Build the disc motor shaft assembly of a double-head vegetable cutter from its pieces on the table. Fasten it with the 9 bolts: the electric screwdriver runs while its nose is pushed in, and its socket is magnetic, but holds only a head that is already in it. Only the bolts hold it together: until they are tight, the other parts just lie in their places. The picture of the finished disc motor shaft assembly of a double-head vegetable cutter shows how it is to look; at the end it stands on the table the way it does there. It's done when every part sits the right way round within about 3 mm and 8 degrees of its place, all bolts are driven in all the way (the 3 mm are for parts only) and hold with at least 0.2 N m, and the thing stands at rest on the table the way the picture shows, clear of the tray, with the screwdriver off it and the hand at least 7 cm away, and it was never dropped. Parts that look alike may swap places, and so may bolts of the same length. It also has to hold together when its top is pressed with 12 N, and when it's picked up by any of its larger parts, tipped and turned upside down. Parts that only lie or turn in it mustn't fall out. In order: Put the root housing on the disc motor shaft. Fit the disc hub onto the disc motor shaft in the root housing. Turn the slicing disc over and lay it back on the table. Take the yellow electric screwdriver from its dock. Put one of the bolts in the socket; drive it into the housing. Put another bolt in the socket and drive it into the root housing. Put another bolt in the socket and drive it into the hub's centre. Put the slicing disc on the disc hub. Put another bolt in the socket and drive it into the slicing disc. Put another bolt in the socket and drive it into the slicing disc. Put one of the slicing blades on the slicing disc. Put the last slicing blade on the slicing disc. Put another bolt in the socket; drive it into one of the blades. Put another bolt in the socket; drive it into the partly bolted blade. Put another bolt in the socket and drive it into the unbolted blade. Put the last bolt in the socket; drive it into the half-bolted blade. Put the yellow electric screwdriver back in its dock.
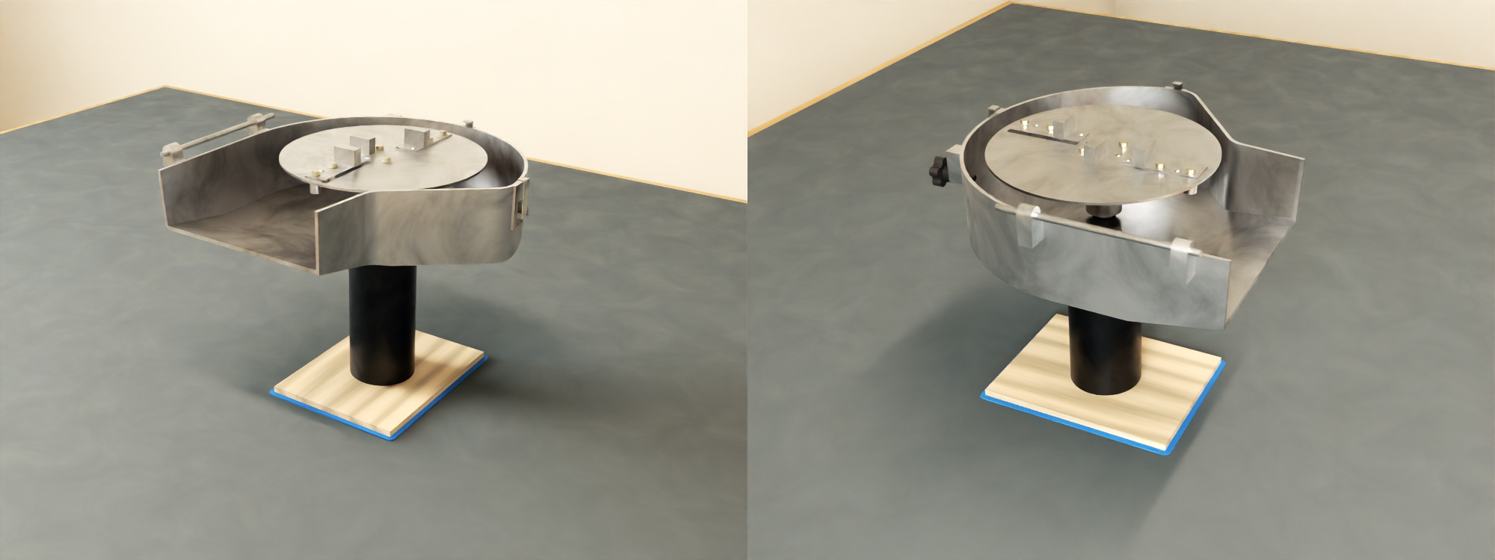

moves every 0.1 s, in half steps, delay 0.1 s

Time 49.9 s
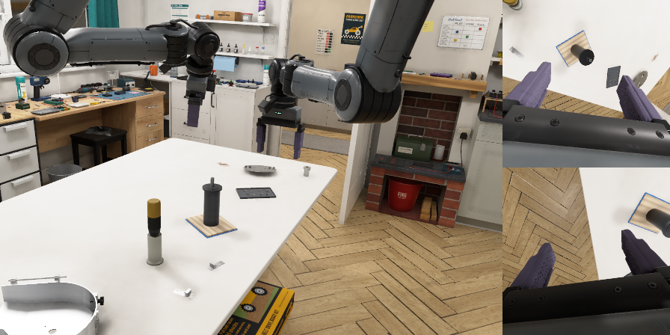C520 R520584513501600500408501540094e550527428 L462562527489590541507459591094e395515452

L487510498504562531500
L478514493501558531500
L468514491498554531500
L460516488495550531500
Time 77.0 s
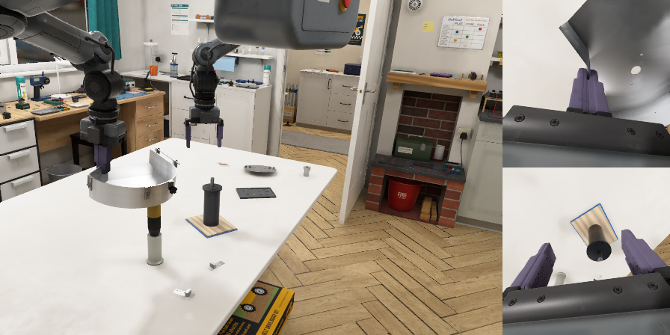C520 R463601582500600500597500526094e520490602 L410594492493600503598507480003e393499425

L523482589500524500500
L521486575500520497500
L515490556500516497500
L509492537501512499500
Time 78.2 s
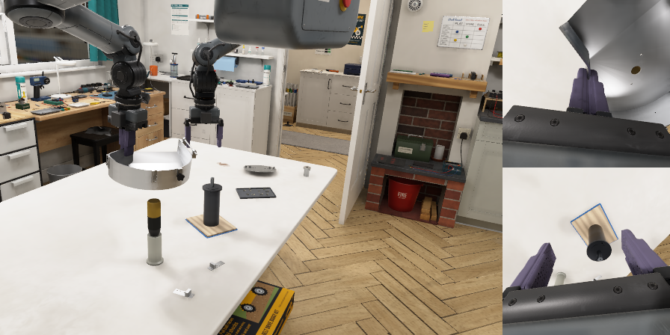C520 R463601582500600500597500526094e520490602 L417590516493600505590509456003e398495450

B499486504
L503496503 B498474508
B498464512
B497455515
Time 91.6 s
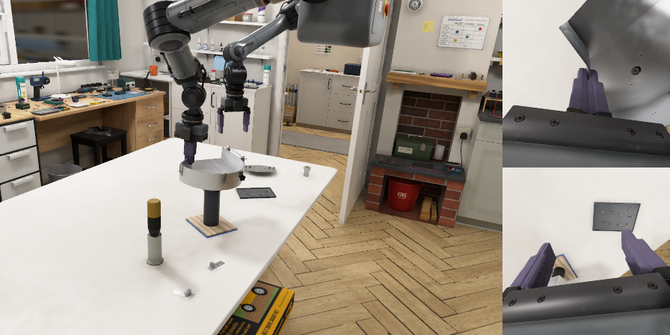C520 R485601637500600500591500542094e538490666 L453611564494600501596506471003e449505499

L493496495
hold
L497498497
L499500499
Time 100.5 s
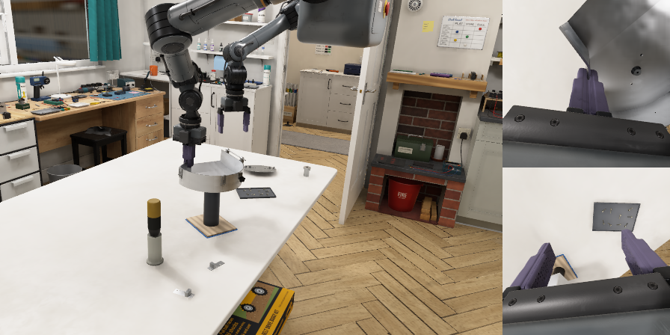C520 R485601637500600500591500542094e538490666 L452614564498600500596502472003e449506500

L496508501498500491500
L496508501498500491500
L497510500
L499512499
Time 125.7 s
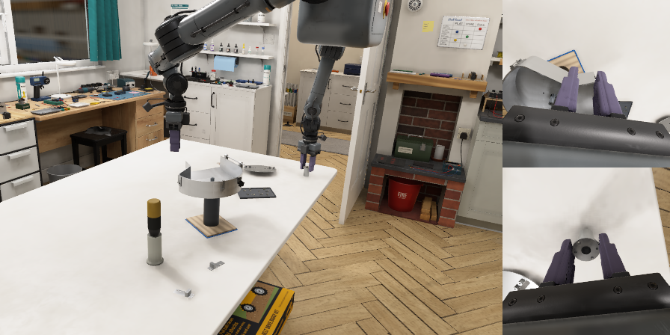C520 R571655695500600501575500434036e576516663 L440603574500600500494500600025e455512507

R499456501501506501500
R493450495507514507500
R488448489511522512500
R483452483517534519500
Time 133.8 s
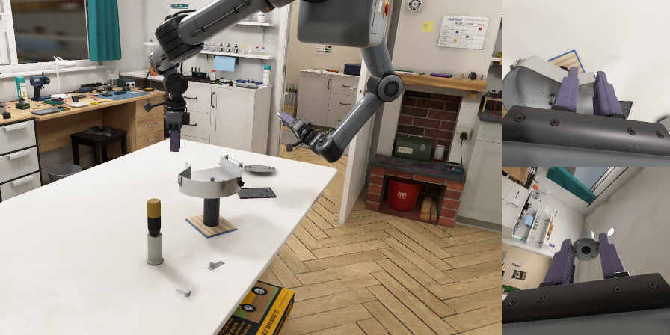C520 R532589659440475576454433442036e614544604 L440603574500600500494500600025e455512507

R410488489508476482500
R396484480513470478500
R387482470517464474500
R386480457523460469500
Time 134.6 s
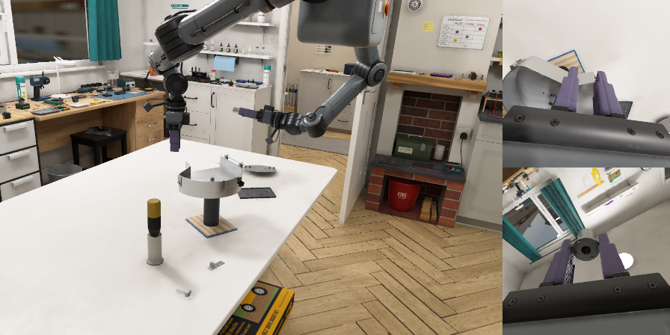C520 R489583642404492526476476406036e608535634 L440603574500600500494500600025e455512507

R460494401564438470500
R487502402565438477500
R513508410563440486500
R534512424558442493500
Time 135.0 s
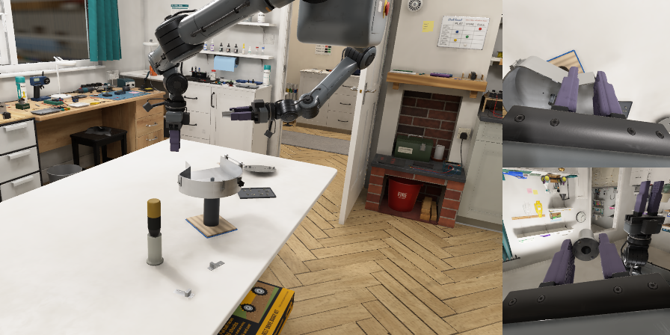C520 R482582621402511482521524405036e602521652 L440603574500600500494500600025e455512507

R549514438550446498500
R557512449541452504500e488454532
R559510461531460507500
R552508475522468507500
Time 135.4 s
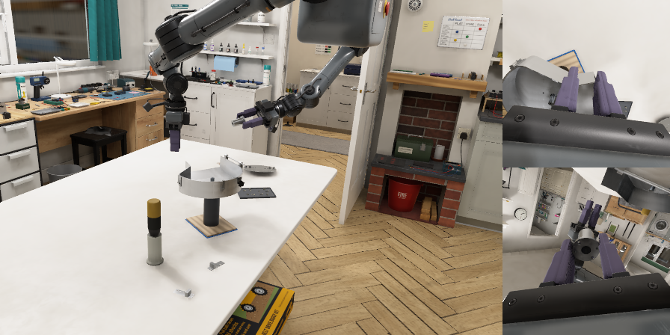C520 R493585608415523452552554434036e599510661 L440603574500600500494500600025e455512507

R542508484515476505500
R527504492508486503500
R512500495503494500500
hold
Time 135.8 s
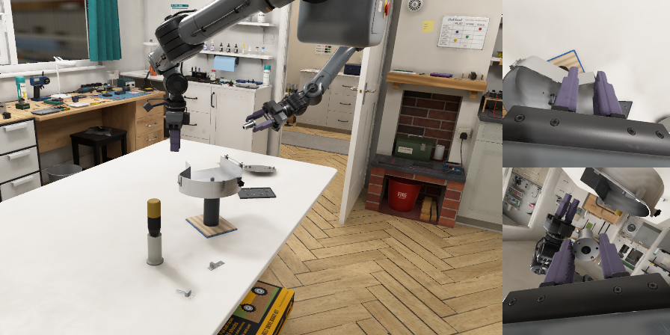C520 R501586605422526442559562448036e599505663 L440603574500600500494500600025e455512507

hold
hold
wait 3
R496502496500498500500
R494504487501496499500
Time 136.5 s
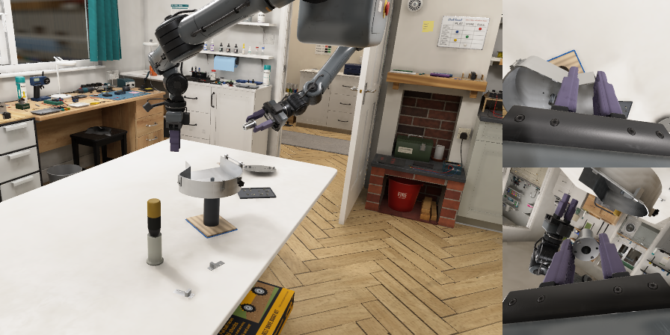C520 R501586605423526442560562449036e599505664 L440603574500600500494500600025e455512507

R491506481503494497500
R489510472504492496500e482510500
R485512465505490493500
R481512461505488493500
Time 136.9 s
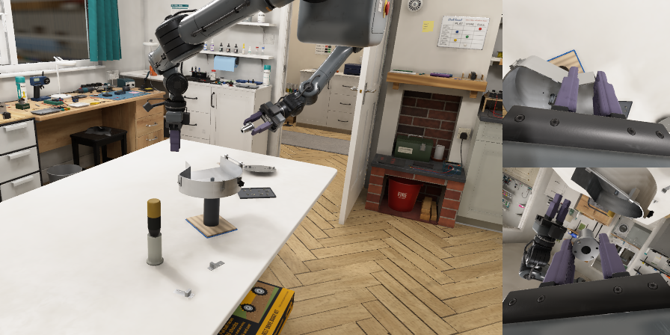C520 R499588600427530439564561454036e597507664 L440603574500600500494500600025e455512507

R481512452506486492500
R480512448509482492500e463520501
R478510442510478491500
R479510438512476489500
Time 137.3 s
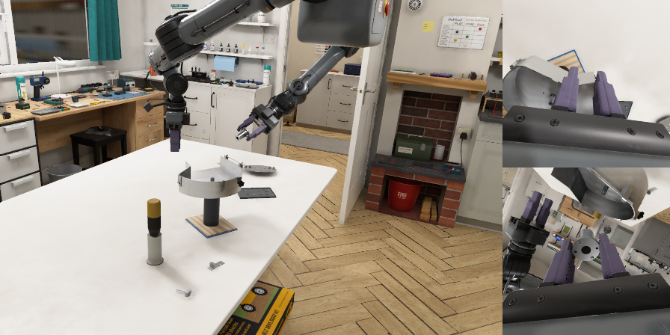C520 R495591589437538432573559466036e590512663 L440604574500600500494500600025e455512507

R481510434512474489500e439522495
R481508431515470489500
R483506430518464490500
R487506426519460491500e403520485
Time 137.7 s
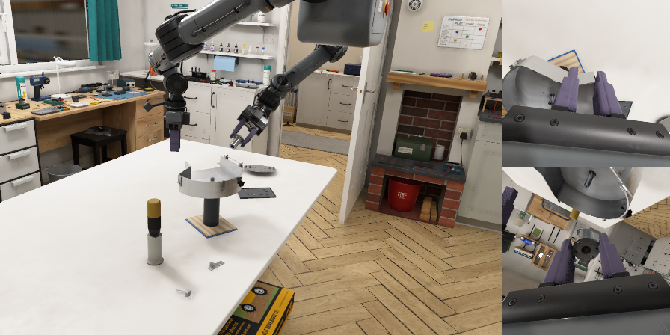C520 R490593574456550425582556489036e577517662 L440603574500600500494500600025e455512507

R491506427522456491500
R492504432523452493500
R495502437523450496500
R499502445524450497500
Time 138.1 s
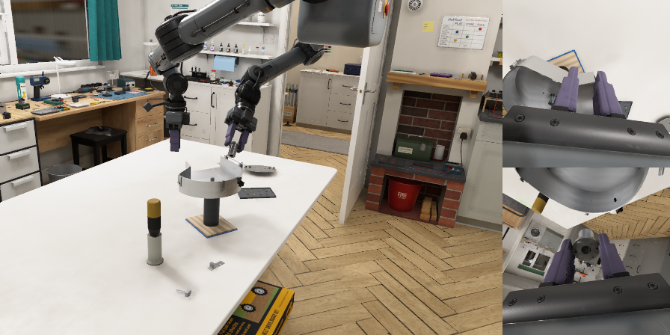C520 R488595558486565425582549528036e553521657 L440603574500600500494500600025e455512507

R503502452523448498500
R504502459523446501500
R506504465522444504500
R506504471522442507500
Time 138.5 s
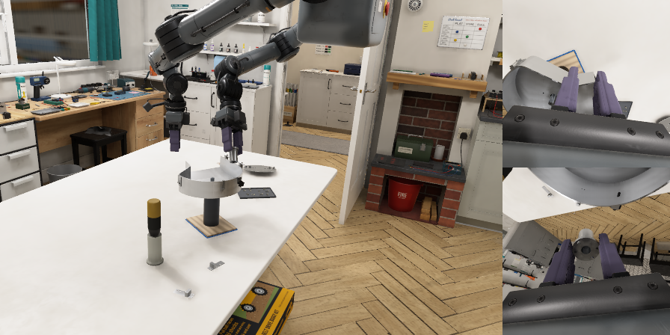C520 R488595547515577438563541566036e528519645 L440603574500600500494500600025e455512507

R506504476521440511500
R504506483520436514500
R503506489519430515500
R499506496519420521500e438466410
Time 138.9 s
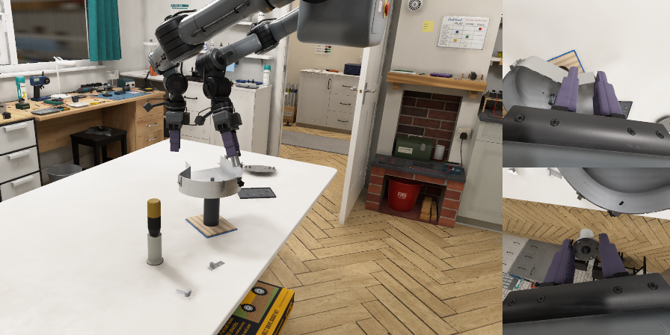C520 R489597543532588464519532593036e508512628 L440603574500600500494500600025e455512507

R494508508517412525500
R489508518513414526500
R481506527507418526500e478468466
R477502534503424524500
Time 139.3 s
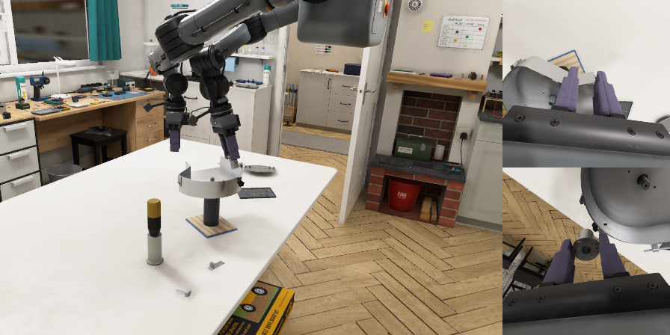C520 R487598545527596495453518586036e496504611 L440603574500600500494500600025e455512507

R474498537499434523500
R472496538498442518500
R472492538496450514500
R473490535494458511500
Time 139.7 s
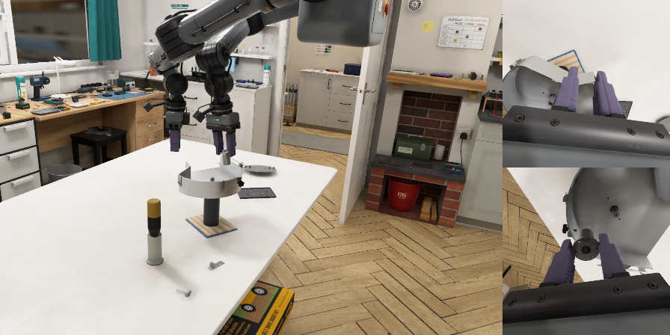C520 R482598552512599504415508553036e494497611 L440603574500600500494500600025e455512507

R473488532494464511500
R477488528495470510500
R479488524495476507500
R482490522496480504500
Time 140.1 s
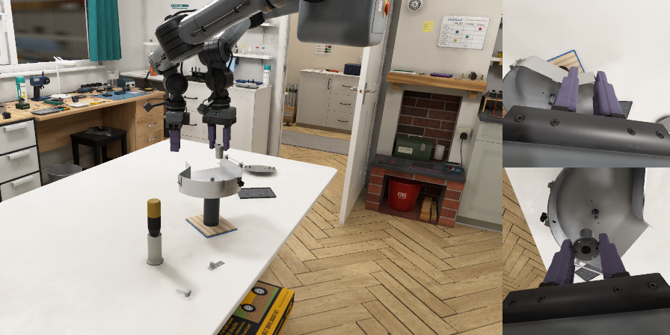C520 R476595559503600502404503528036e495491619 L440603574500600500494500600025e455512507

R483490517497484503500
R488492513500488503500
R492494509500492503500
R496496504499496501500
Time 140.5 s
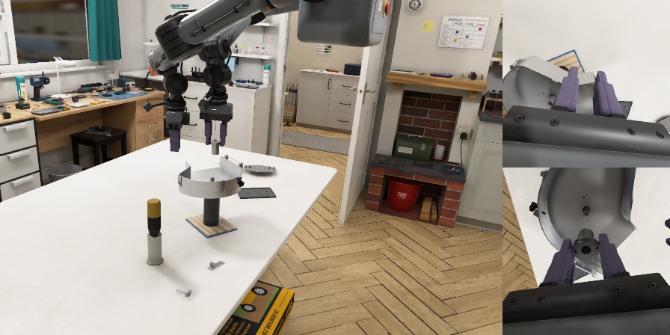C520 R473594563501600501401500517036e496488623 L440603574500600500494500600025e455512507

R499498501
hold
hold
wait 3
R500506500 L499500493
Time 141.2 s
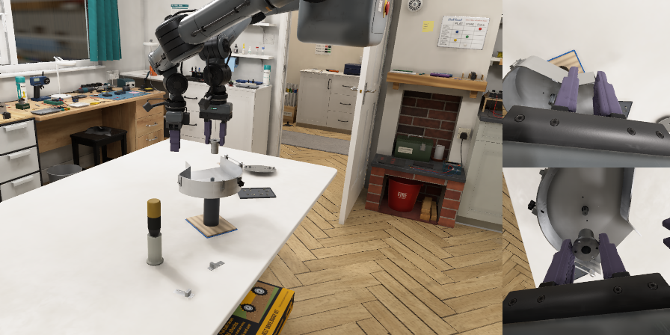C520 R473593563500600500401500516036e496487624 L440603574500600500494500600025e455512507

R500516500 L495500483500498500500
R500530500 L491500465499494501500
R500544500 L487500447499492501500e474488450
R500552500 L485500430500490500500e467476433
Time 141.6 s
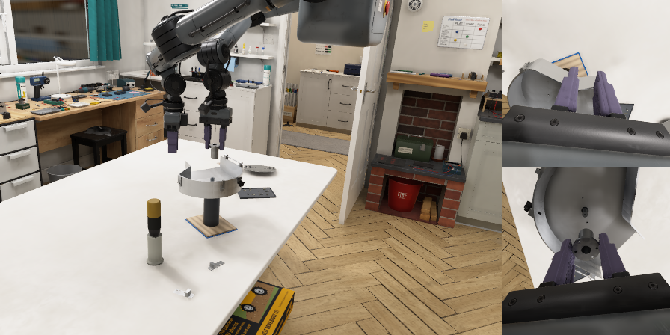C520 R473599563500600500401500516036e496490623 L439603569499600500491500600025e453512503

R500550500 L481498415501488499500
R499540499 L481500407501486499500
R499528499 L481502401499486499500
R499512499 L481500404499488499500
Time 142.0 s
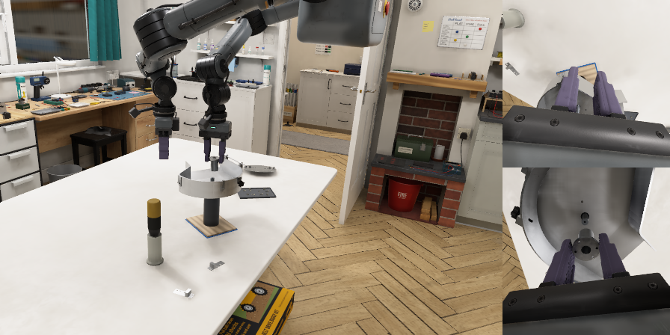C520 R473609563501600500401501516036e497496620 L435603550499600500482500598025e448509485

L478500407500488500500
R501500501 L478500407500486500500e500486416
L480502405500486500500
L481500413500488500500
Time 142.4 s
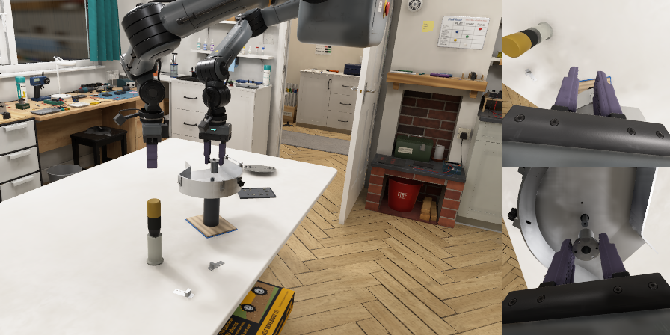C520 R473610563500600500401500516036e497498620 L430603528499600500472500596025e447507465

L483500424500490500500
L486500443500492500500
L491500460500494500500
L494500478
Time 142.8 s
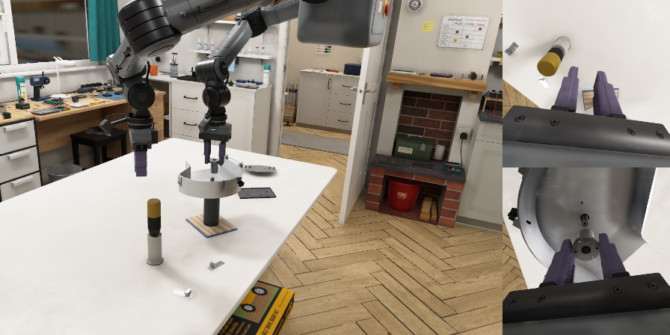C520 R473610563500600500401500516036e497498620 L427603513499600500465500594025e450505451

hold
L500500500
L500500500
hold
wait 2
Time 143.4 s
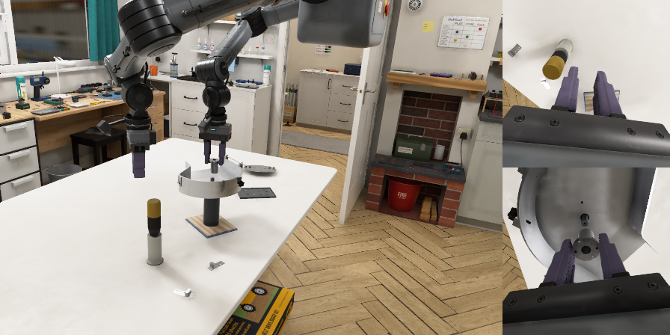C520 R473610563500600500401500516036e497498620 L426603511499600500464500593025e451504449

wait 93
R500500497500500503500
R502502493501500507500
R503504489502500511500
R504508486502500517500
R505510485502500520500
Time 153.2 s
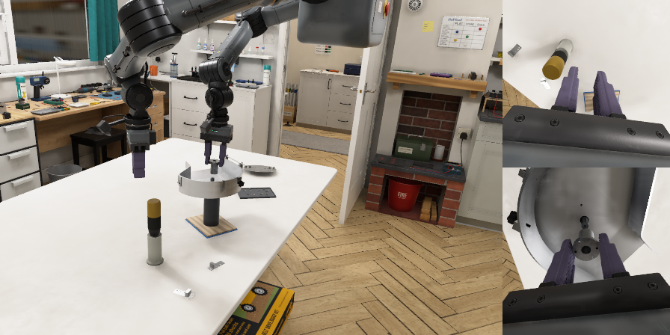C520 R473610562495600501401495516036e497498619 L426603511499600500464500593025e451504449

R505508488502500517500
R500506492501500510500
R500504497
R500504500
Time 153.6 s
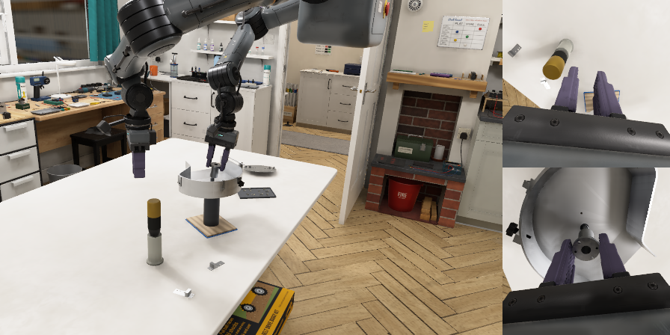C520 R474612559483599502403483516036e498500619 L426603511499600500464500593025e451504449

hold
R500502500
R501502499501500501500
R499502499
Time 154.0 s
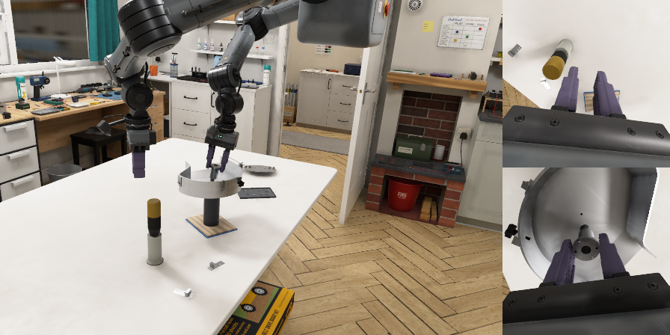C520 R474613559483599502403483516036e498501619 L426603511499600500464500593025e451504449

R497502500
R496502501
R493502501
hold
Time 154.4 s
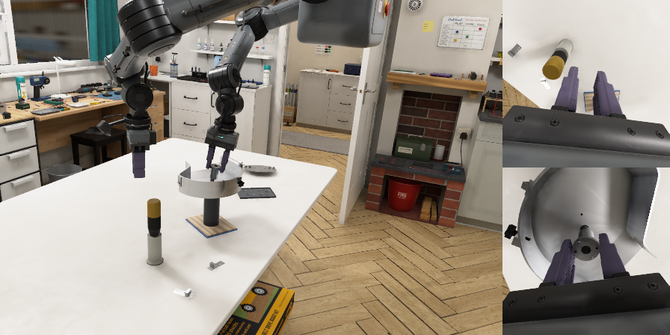C520 R474613559483599503403483516036e498501618 L426603511499600500464500593025e451504449

R490502501
R493502501499500499500
R493500501497500494500
R493500501498500491500
